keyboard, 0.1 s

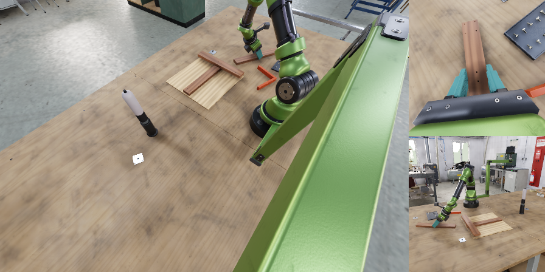R 326 506 840, 59 77 24, 38 0 -92, 43. Camera 527, 0 88 47, 100 0 0

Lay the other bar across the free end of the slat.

> r4 x10
